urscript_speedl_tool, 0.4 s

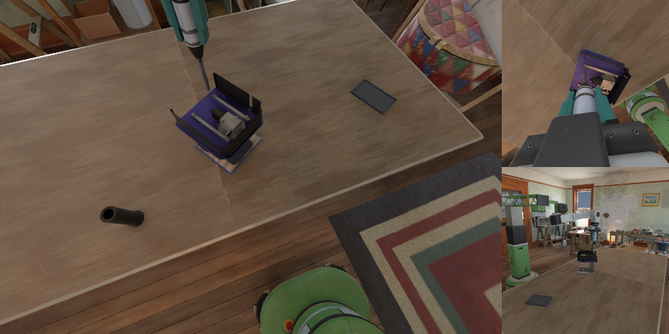R -113 230 370, 0 100 -1, 99 0 -17, 36. Base. Head -20 68. Camera 555, 0 93 37, 100 0 0

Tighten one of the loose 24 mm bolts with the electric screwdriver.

speedl(in_tool([0.024, 0.013, 0.051, 0.00, 0.00, 0.00]), a=5)
rq_move(255)
set_base([0.000, 0.000, 0.000])
set_head([0.00, 0.00])
